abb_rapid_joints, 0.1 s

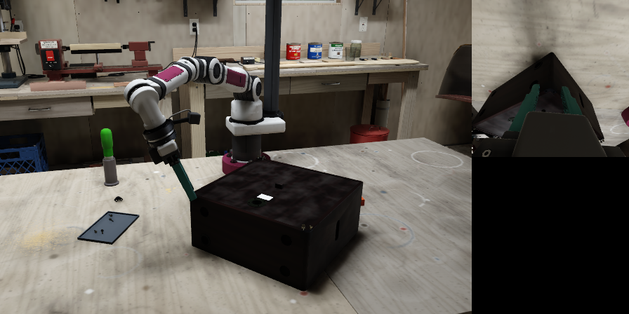R joints 39 65 34 -21 116 13, 442 -264 146, 0 38 -92, -100 2 0, 37. Camera 1333 -389 553, -91 24 -34, 26 97 0
MoveAbsJ [39.0,65.5,33.8,-21.4,116.3,12.9], vmax, fine, tool0;
g_MoveTo 36.9;

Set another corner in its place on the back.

MoveAbsJ [38.9,65.5,33.8,-21.5,116.3,13.0], vmax, fine, tool0;
g_MoveTo 38.0;
